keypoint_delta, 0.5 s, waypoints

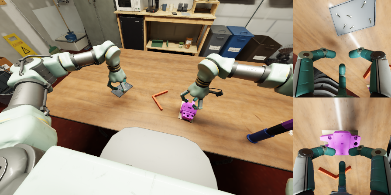R 256 457 327, 2 100 -3, -79 0 -62, 36, tips 0 -27 133, 23 13 132, -23 13 133. L -164 452 434, 0 100 0, 37 0 93, 36, tips 0 26 133, 22 -13 133, -23 -13 133. Base. Camera 556, 0 78 63, 100 0 0

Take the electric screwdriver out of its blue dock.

R502485500506499505492499494t500496500i504502500m496502500 L500500500499500496502500504t500500500i500500500m500500500 B500500500
